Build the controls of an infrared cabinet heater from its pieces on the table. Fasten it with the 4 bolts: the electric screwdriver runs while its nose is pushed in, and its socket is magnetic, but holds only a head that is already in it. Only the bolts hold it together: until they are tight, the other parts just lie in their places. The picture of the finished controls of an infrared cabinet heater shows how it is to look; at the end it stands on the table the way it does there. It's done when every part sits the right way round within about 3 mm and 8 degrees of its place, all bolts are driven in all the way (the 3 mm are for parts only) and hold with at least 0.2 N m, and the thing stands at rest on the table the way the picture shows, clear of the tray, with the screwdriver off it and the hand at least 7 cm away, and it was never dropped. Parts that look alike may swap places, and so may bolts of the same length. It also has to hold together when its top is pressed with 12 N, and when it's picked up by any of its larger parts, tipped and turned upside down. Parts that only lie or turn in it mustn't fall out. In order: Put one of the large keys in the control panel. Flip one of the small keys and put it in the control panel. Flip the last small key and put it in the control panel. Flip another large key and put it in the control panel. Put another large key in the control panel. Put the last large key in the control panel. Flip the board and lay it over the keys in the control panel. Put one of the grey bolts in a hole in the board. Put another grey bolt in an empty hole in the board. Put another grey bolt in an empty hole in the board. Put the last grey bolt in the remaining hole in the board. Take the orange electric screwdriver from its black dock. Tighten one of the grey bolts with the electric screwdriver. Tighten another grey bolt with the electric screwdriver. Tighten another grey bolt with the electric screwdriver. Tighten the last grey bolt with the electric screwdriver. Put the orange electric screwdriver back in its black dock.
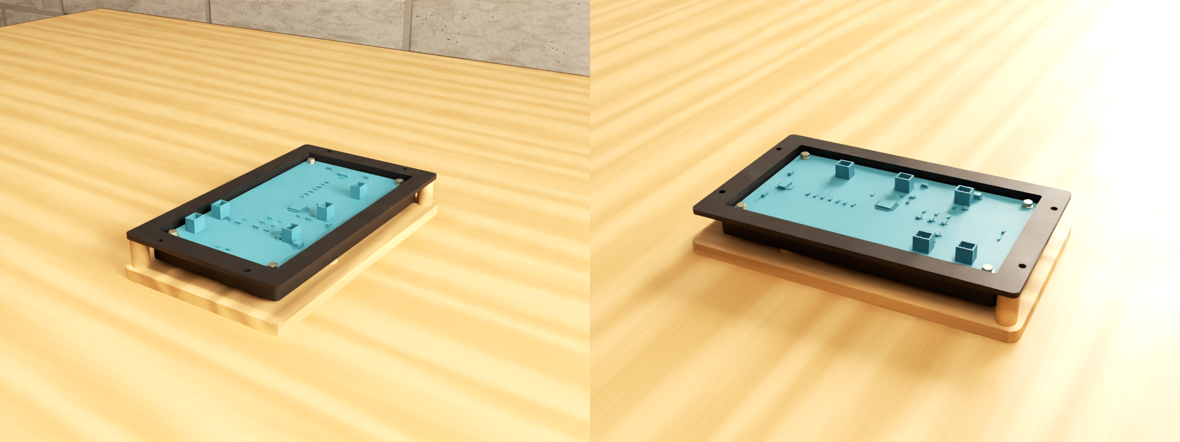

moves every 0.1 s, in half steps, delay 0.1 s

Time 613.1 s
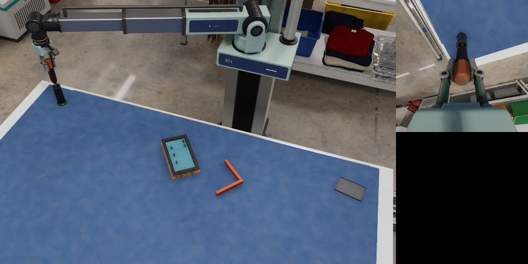C549 R340789604501600499438499421027e366733608

R500528500
R500526500
R500520500
R500512500
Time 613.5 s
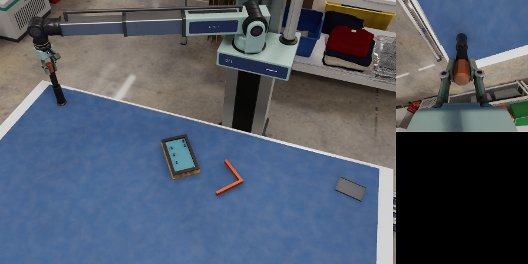C549 R340794604501600499438499421027e365737608

hold
hold
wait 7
R498502500500498502519
hold
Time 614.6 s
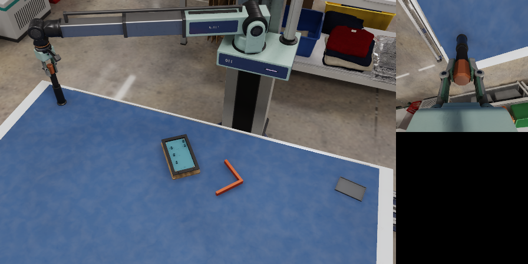C549 R340795604502600499438500421027e365739608

hold
R500500500
hold
R502490500
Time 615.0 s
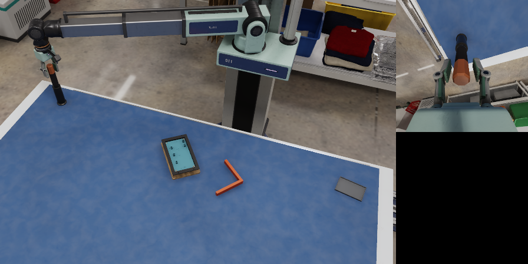C549 R340796604501600498439499421046e365739608

R500480502
R500456500
R498432498
R501418494
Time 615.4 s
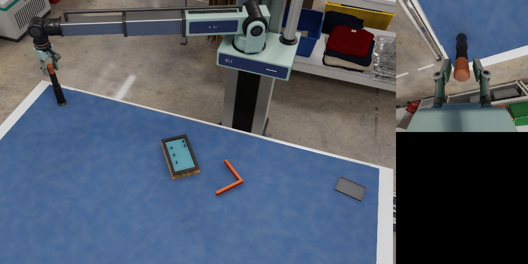C549 R340792604501600498439499421046e365736608

R503418494
R502434496
R500454498
R498474500
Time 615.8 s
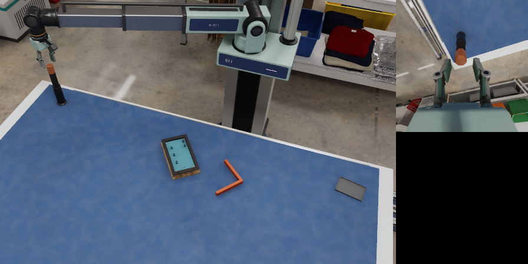C549 R340779604501600498439499421046e366724608

R498488500
hold
hold
hold
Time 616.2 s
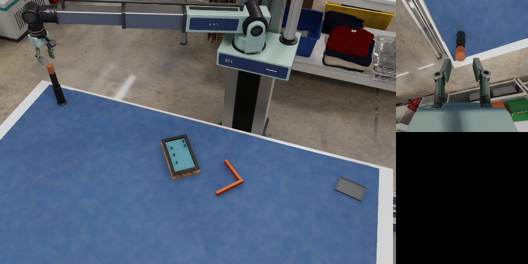C549 R340776604501600498439499421046e365721608

hold
hold
hold
hold
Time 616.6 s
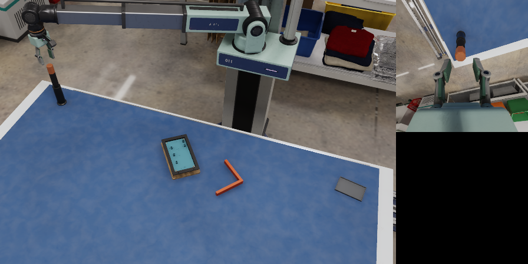C549 R340776604501600498439499421046e365721608

hold
hold
hold
hold
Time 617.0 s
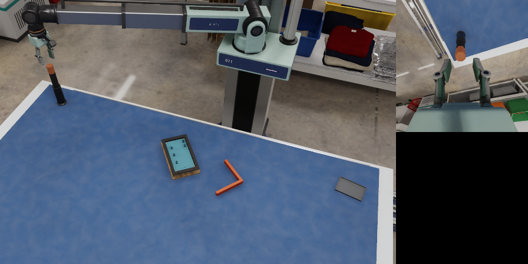C549 R340776604501600498439499421046e365721608

done
